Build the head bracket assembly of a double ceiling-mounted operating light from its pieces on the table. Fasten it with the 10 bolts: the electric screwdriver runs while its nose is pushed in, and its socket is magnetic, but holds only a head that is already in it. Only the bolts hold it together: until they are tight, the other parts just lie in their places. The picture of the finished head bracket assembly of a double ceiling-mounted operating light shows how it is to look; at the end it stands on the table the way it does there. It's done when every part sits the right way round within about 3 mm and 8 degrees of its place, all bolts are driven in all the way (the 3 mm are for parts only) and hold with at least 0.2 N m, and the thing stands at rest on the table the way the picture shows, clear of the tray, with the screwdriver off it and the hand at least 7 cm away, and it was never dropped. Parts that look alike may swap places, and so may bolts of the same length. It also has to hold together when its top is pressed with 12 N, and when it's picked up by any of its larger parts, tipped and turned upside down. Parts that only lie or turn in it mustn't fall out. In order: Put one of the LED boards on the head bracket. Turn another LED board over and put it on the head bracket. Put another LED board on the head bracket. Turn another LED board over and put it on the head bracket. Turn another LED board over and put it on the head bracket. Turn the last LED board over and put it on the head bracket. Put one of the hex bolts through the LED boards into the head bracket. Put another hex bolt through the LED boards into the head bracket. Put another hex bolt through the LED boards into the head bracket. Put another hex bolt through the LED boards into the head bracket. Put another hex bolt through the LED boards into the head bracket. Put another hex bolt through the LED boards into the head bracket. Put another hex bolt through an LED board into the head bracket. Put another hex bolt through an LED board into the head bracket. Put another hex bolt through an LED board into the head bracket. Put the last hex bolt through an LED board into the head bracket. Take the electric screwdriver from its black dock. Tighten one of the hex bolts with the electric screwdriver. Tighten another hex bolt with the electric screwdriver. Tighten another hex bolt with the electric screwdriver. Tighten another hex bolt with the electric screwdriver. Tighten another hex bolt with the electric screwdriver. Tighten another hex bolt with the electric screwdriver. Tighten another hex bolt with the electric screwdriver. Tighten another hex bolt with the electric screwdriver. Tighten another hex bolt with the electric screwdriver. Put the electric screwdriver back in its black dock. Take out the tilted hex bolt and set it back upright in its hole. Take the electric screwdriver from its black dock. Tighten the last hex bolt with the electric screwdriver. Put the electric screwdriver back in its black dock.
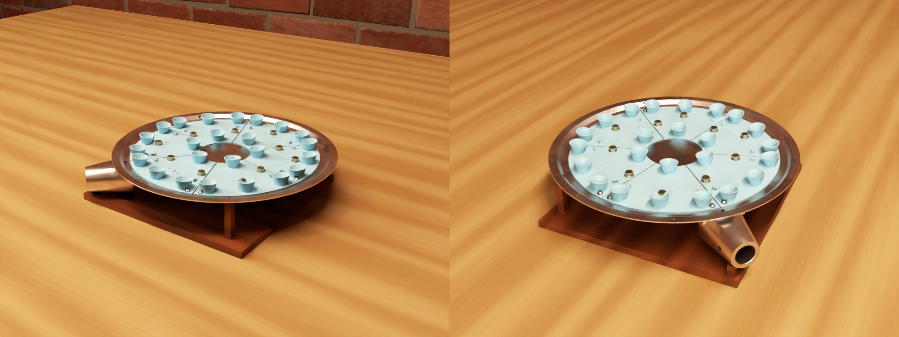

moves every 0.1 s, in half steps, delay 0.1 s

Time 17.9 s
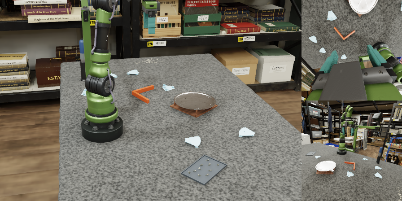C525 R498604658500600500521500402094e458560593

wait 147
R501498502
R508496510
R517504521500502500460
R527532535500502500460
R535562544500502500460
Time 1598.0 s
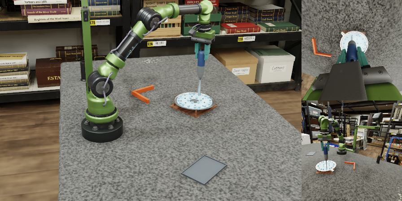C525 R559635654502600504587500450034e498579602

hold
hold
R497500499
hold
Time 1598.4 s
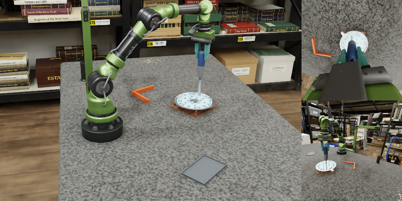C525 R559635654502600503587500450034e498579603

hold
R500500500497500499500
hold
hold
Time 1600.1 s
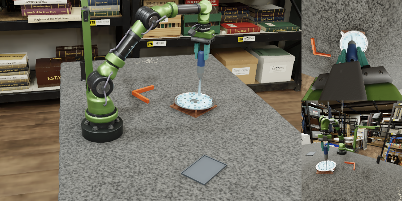C525 R559636654503600502587499450034e497578604

hold
hold
hold
hold
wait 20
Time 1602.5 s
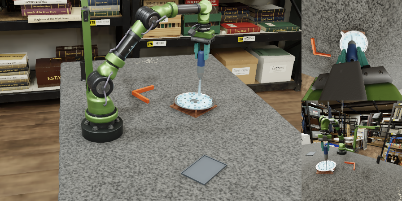C525 R559635654503600502587499450034e497578604

hold
hold
hold
hold
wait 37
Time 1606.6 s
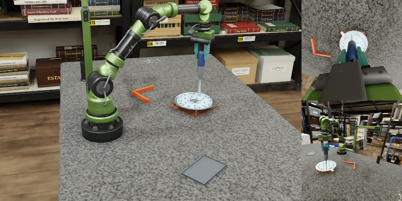C525 R559635654503600502587499450034e497578604

hold
hold
hold
hold
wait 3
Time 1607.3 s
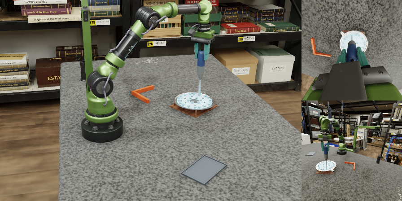C525 R559635654503600502587499450034e497578604

hold
hold
hold
hold
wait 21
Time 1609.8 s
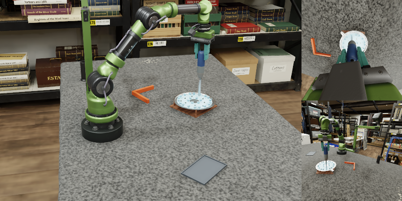C525 R559635654503600502587499450034e497578604

hold
hold
hold
hold
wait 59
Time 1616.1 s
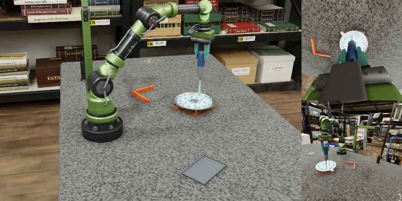C525 R559635654503600502587499450034e497578604

hold
hold
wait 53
R500498500500502500500
R500498500500504500500
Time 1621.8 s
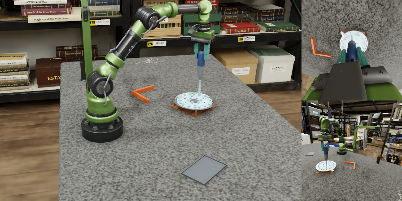C525 R559635654503600502587499450034e497578604

R500498500500508500500
R500498500500512500500
R500498500500516500500
R500498500500520500500
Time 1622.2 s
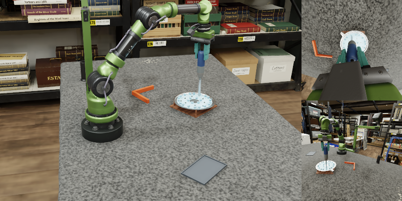C525 R559636654503600502583499444034e496578604

R501498502500524500500
R501498502500526500500
R502498499500526500500
R502498499500526500500
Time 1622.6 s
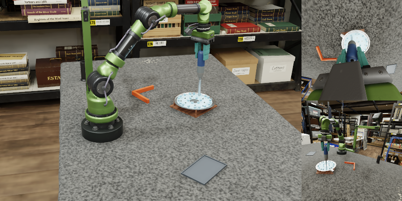C525 R559636655503600501571499430034e496578605

R500498500500526500500
R500498500500526500500
R501498497500526500500
R500498500500524500500
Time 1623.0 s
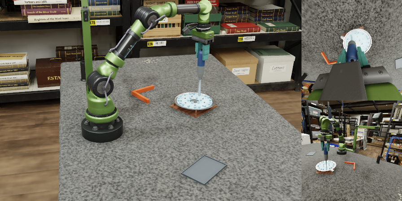C525 R559635654504600501556499417034e496578606

R500498500500520500500
R500498500500516500500
R500498500500512500500
R500498500500508500500
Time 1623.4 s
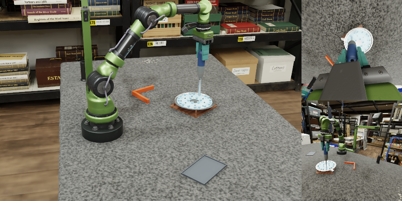C525 R559636654504600500543499410034e495578606

R500498500500504500500
hold
hold
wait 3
Re490498513
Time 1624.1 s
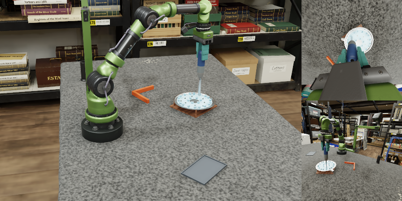C525 R559636654504600500541499409034e495578607

hold
R500498500
hold
hold
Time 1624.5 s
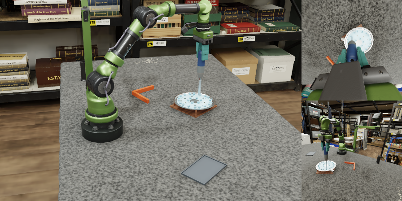C525 R559636654504600500541499409034e494578608

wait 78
R500500500
R500504500
R500506500
R500510500
R500514500
R500514500
R500514500
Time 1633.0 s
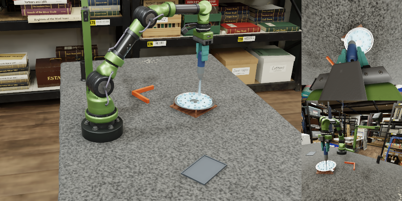C525 R559637654504600500541499409034e494578608

hold
hold
hold
R500512500
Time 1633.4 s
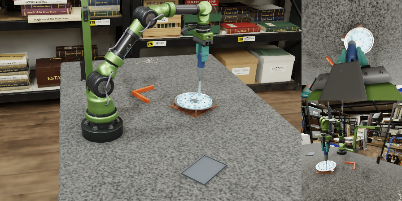C525 R559637654504600500541499409034e494578608

hold
hold
hold
hold
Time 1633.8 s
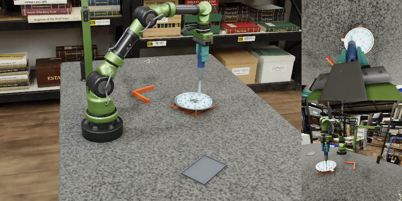C525 R559637654504600500541499409034e494578608

hold
hold
hold
hold
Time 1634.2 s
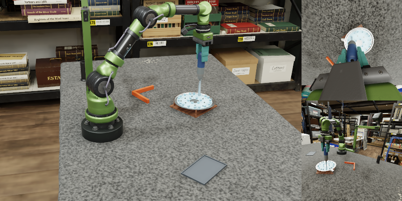C525 R559637654504600500541499409034e494578608

hold
hold
hold
hold
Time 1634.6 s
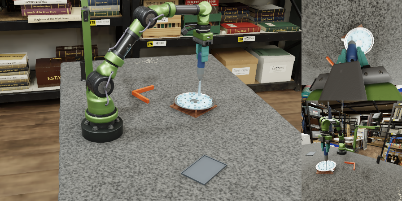C525 R559637654504600500541499409034e494578608

hold
hold
hold
hold
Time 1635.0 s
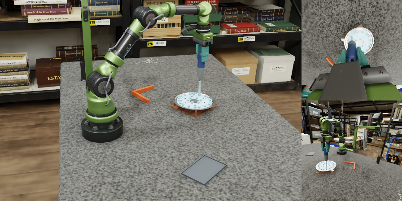C525 R559637654504600500541499409034e494578608

hold
hold
hold
hold
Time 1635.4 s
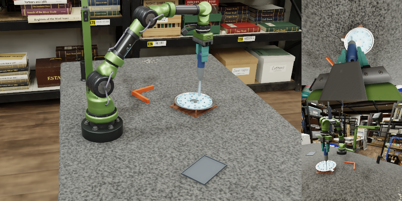C525 R559637654504600500541499409034e494578608

hold
R499506498
R499504498
R500502500
R500500500
hold
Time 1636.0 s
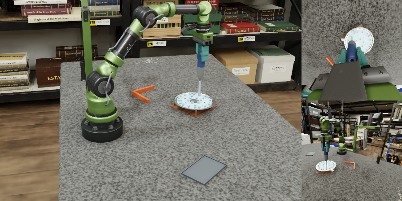C525 R559637654504600500541499409034e494578608

hold
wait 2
Re494500511
hold
hold
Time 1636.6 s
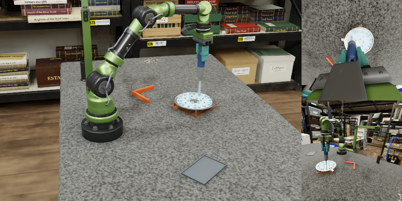C525 R559637654504600500541499409034e494578609

hold
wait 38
R497502499499500498500
R492502497502500495500
R483502494503502490500
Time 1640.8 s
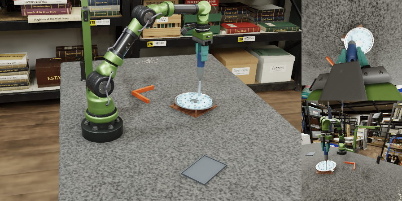C525 R559637654505600500541498409034e493577609

R476500493503502486500
R472502494503500481500
R471504492503500481500
R471504492503500481500
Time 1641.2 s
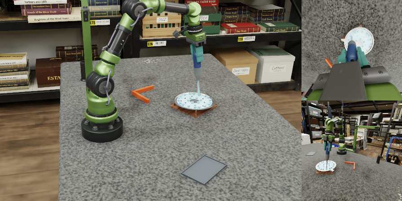C525 R553637653517598504540497409034e484570604

R471506492504500483500
R472508494504500483500
R472508494503500481500
R471508492504500483500
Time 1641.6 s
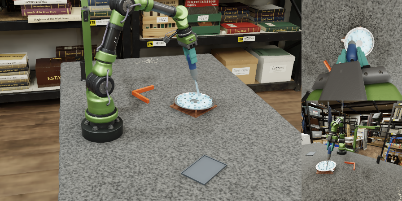C525 R547638651531595507539494408034e473564599

R473510491504500483500
R474512493502500484500
R476512494502500484500
R481510495502500488500
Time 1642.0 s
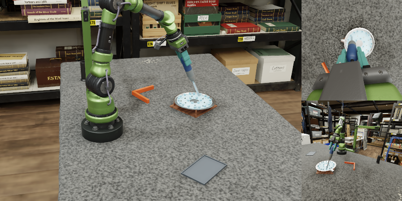C525 R541640650544589510539492408034e464561594

R488504496502500493500
R492498497
R495490498
R497486499
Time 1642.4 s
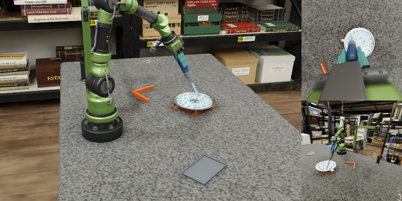C525 R538641649549587512538491408034e460560591

hold
hold
hold
hold
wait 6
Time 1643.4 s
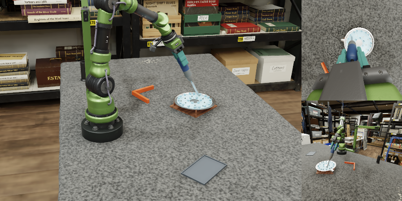C525 R538640649548587511538491408034e460560591

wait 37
R498492501499498498500
R497476499500496500500
R492460501501488502500
R481448501498472507500
R472446505496454510500
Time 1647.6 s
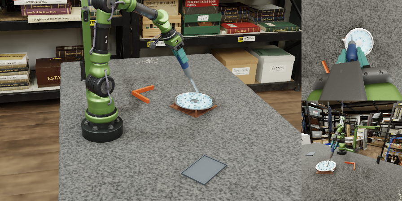C525 R537635649547587514542491410034e458560589

R468456513494444511500
R467470520490440513500
R467480524487440511500
R465486531489438511500
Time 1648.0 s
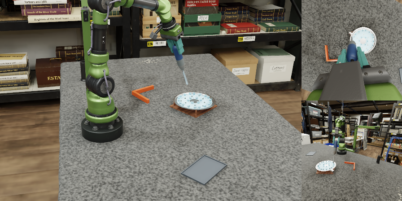C525 R530626652531592524574493433034e455560586

R462490541488438509500
R462494545486438508500
R456496547485438506500
R451498550484438504500
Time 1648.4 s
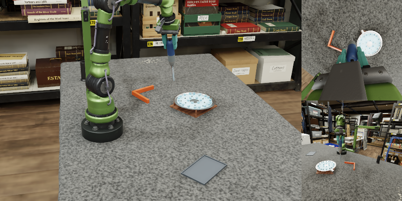C525 R522624660511596525596495474034e460560591

R444502554484438502500
R439506557485438500500
R435512558485440500500
R434524556484442498500
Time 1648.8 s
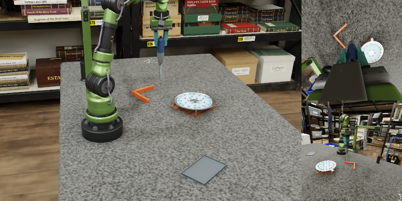C525 R510625671500599515598497521034e466563599

R436540549488446496500
R446550537492458497500
R468552521496478500500
R487546510498492501500
